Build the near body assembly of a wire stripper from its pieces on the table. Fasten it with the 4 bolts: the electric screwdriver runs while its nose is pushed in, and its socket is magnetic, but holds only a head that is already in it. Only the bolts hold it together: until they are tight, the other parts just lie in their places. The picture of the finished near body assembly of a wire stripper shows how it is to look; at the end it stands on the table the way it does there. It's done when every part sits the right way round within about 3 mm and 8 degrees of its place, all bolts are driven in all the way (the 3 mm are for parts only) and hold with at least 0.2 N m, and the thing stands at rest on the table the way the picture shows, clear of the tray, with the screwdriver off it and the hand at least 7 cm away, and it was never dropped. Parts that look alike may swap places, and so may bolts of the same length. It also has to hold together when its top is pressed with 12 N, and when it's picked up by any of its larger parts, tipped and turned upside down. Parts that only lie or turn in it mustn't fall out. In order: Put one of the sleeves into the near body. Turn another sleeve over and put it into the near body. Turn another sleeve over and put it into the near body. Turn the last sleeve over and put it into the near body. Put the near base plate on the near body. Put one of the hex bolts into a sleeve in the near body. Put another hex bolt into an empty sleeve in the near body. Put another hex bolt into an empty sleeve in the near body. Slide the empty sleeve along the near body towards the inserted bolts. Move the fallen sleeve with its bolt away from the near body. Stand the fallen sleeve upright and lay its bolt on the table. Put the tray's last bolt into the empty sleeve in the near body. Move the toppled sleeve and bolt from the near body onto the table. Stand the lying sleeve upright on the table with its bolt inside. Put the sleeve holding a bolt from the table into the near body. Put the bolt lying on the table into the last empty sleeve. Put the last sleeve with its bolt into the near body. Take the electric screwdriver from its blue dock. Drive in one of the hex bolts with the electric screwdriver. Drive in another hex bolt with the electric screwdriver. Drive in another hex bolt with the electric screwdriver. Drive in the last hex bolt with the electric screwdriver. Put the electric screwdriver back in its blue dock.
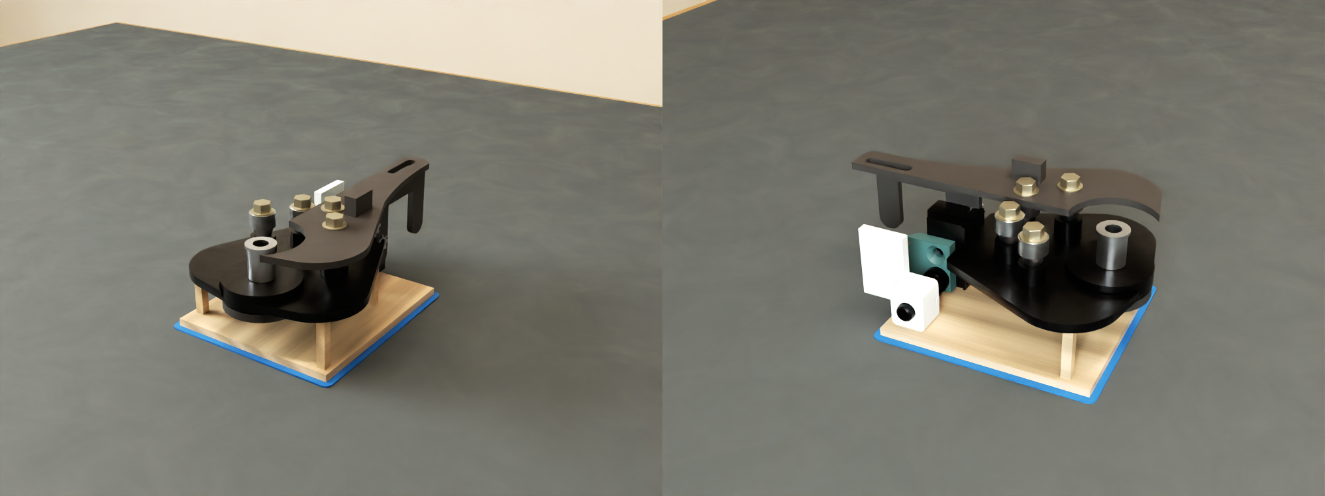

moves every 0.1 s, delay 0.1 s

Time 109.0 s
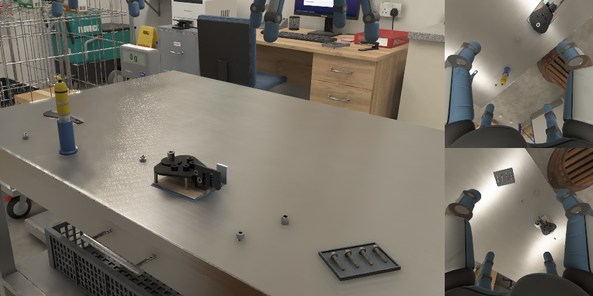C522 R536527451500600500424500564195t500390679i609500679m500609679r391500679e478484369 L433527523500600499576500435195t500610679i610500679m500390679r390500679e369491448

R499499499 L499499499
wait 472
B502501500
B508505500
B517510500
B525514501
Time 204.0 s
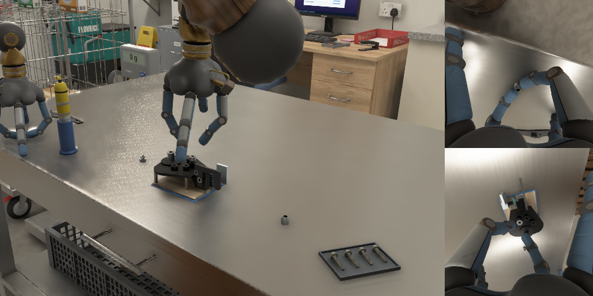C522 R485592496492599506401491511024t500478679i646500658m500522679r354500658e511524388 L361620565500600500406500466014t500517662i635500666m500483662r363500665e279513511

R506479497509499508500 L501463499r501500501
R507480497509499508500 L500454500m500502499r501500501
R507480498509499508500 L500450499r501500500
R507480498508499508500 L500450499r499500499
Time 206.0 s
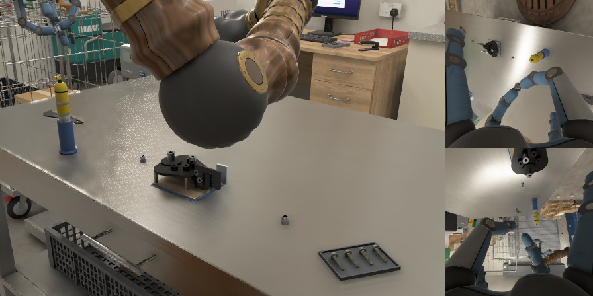C522 R490558500439556556424438479024t500478679i646500658m500522679r354500658e496535364 L403544549546583468412536467013t500517662i635500667m500484662r366500667e282507521

R500494503509499508500 L543493483490502484500
R500496503508499508500 L543496483490502485500m500501499e526525495
R499496503508499508500 L543497481490502485500
R498494503509499508500e493505506 L544498480491502484500
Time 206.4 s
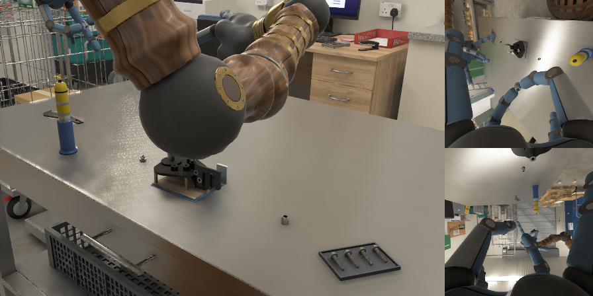C522 R489555502432541561433433469024t500478679i646500658m500522679r354500658e491538366 L423542542561564454421549464013t500517662i635500667m500484662r366500667e294518519

R498494503509499508500 L543502479491501484500
R497495503509499508500 L542506477490501485500e530527483
R496495504509499508500 L544509476490502485500
R497494504509499508500 L546510476491502485500
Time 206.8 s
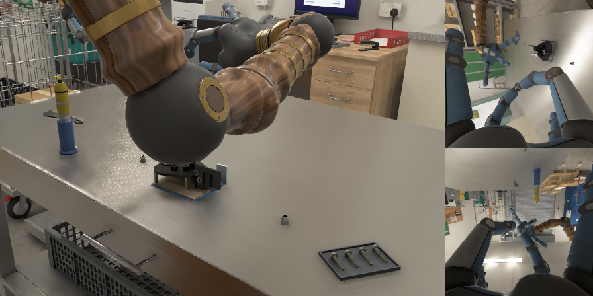C522 R488552504427523564442430459024t500478679i646500658m500522679r354500658e487540369 L443543532572541444433561458013t500517662i635500667m500484662r366500667e308530512

R497495504508499508500 L546509476491501485500
R498495504508499508500 L545508475491501485500e537520483
R497494504509499508500 L543508475491501485500m499501499
R497494504508499507500 L541509477491501486500
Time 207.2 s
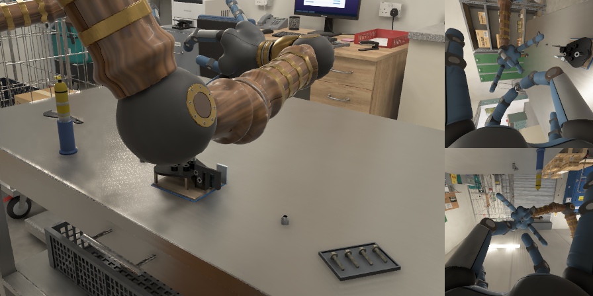C522 R487549506424506564451429449024t500478679i646500658m500522679r354500658e484542373 L463546522576516438446569451013t500517662i635500667m500484662r366500667e325539505

R498496503505499505500 L535508482492501489500
L527506486494501491500e525503498
L514503492
Lm501501500
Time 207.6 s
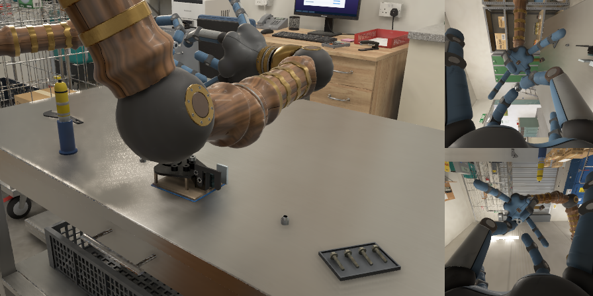C522 R487548507423500564455429446024t500478679i646500658m500522679r354500658e484542375 L476549516576500435454571446013t500517662i635500667m499484662r366500667e336542503

L498499500t500498499
L499499500500499500500
hold
Lm500502499
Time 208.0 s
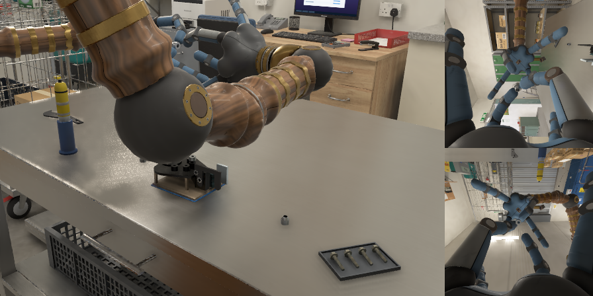C522 R486548507423500564455429446024t500478679i646500658m500522679r354500658e484542375 L476548517577500436455571446013t500516662i635500667m500483662r366500667e336542503

Lt500499500
hold
hold
hold
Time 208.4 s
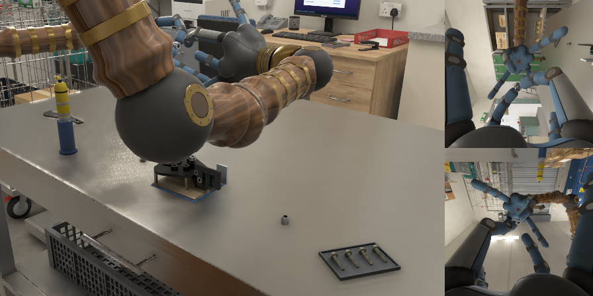C522 R486548507423500564455429446024t500478679i646500658m500522679r354500658e484542375 L476548517577500436455571446013t500516662i635500667m500484662r366500667e336542503

hold
R496500501
R492500506 Lm499502499
R487499510e502500506
R485499512501500501500
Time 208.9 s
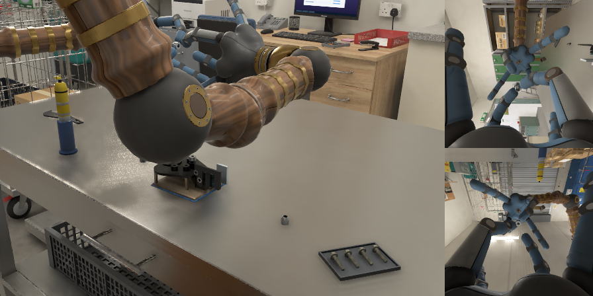C522 R484548509423500564455429446024t500478679i646500658m500522679r354500658e483543376 L476548517577500436455571446013t500516663i635500667m500484662r366500667e336542503

R486499512 Lm500502499
R488499509
R491499506
R491499505 Lm501502499
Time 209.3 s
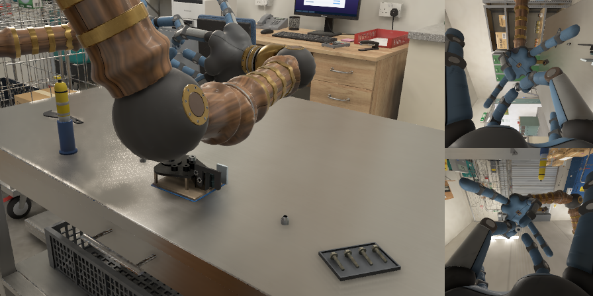C522 R479548514423499564456429445024t500478679i646500658m500522679r354500658e482543378 L476548517577500436455571446012t500516663i635500667m499484662r366500667e336542503

R493499504
R496499501
Lm500502499
Lt500498499
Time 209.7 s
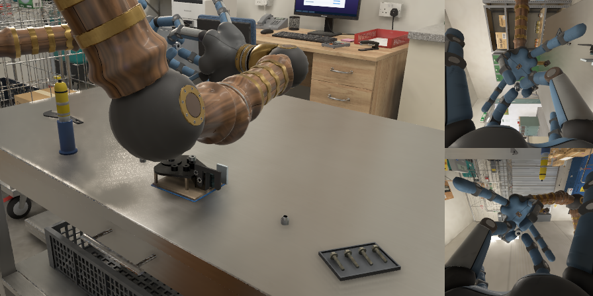C522 R477548516423499564456429445024t500478679i646500658m500522679r354500658e481544379 L476548517577500436455571446012t500516663i635500667m500484662r366500667e336542503

hold
hold
hold
hold
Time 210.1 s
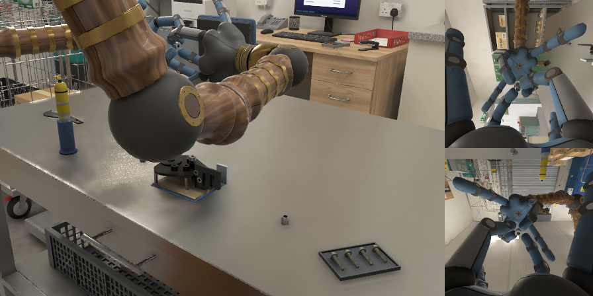C522 R477548516423499564456429445024t500478679i646500658m500522679r354500658e481544379 L476548517577500436455571446012t500516662i635500667m500484662r366500667e336542503

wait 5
R500498499t500506500m500494500e507497500
hold
Rt500506499m500494499
Rt500506499m500493499
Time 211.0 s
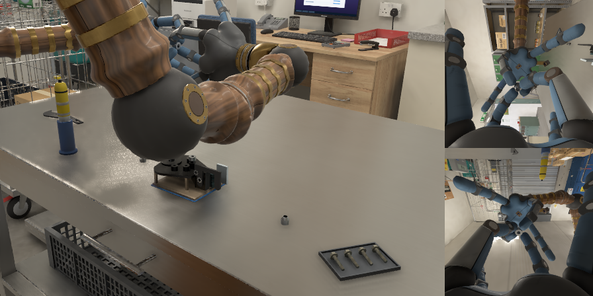C522 R477548516423498564456429445014t500483679i646500658m500517680r354500658e482543378 L476548517577500436455571446012t500516662i635500667m500484662r366500667e336542503

Rt500502499m500497498
Rt500505498i497500503m500492496r503500503
Rt500506496i492500506m500489493r508500506
Rt500507496
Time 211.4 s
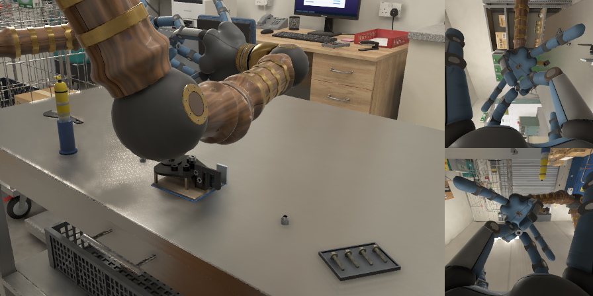C522 R477548516423499564456429445012t500484679i643500660m500516679r357500660e482543378 L476548517577500436455571446012t500516663i635500667m500484662r366500667e336542503

Rt500507496i492500506m500490495r508500506
Ri492500506r508500506
Ri492500505r508500505
Ri492500505r508500505
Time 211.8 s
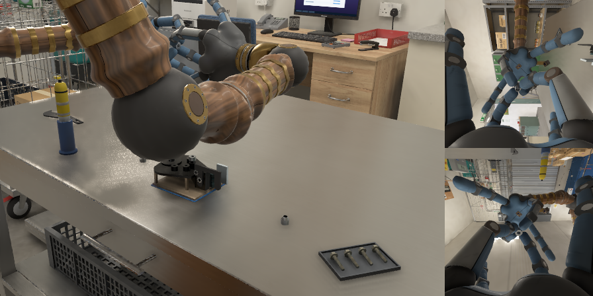C522 R477548516423499564456429445011t500485679i633500668m500516679r367500668e482543378 L476548517577500436455571446012t500516663i635500667m500484663r366500667e336542503

Ri492500505r508500505
Ri492500504r508500505
Ri492500504r508500505
Ri493500504r509500504
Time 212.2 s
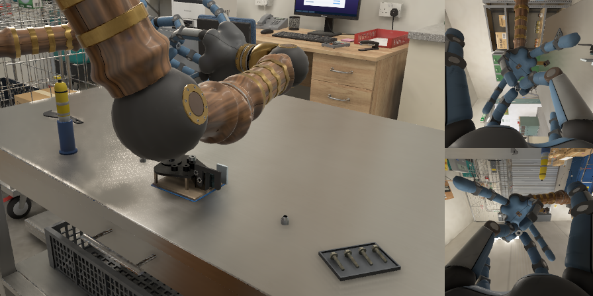C522 R477548516423499564456429445011t500485679i623500673m500516679r377500673e482543378 L476548517577500436455571446012t500516663i635500667m500484663r366500667e336542503

Rr507500504
Ri495500503r505500502 Lt500499499
Ri496500502 Lt500499500m500501500
Lt500501500m500499500
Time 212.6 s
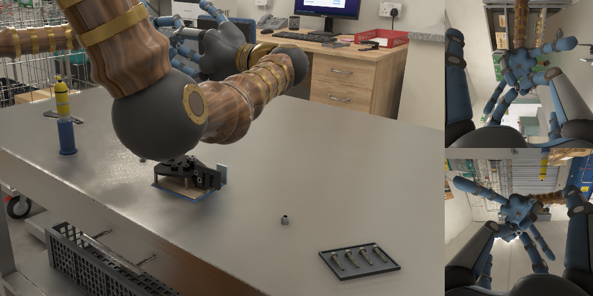C522 R477548516423499564456429445011t500485679i617500676m500516679r384500677e482543378 L476548517577500436455571446012t500516663i635500667m500484663r366500667e336542503

Lt500502500m500498500
Lt500503500m500498500
Lt500503500m500497500
Lt500506500i503500498m500494500r497500498
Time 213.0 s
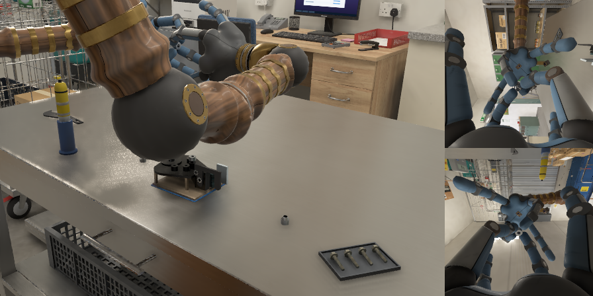C522 R477548516423499564456429445011t500485679i616500677m500516679r384500677e482543378 L476548517577500436455571446017t500519663i635500667m500481663r366500667e336542503

Lt500506500i507500495m500494500r493500495
Li508500493r491500493
Li507500494r492500494
Li504500496r495500495
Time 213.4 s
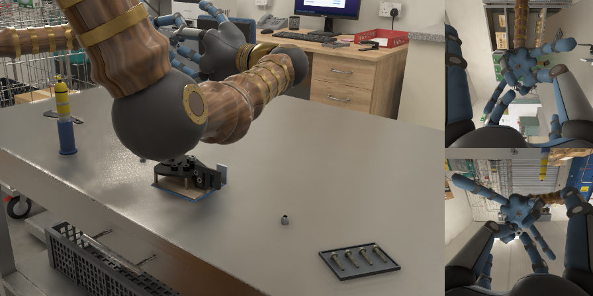C522 R477548516423499564456429445011t500485679i616500677m500516679r384500677e482543378 L476548517577500436455571446029t500524663i640500663m500476663r357500660e336542503

Li503500497
Li503500497
Lr495500496
L498499500i503500497r495500496
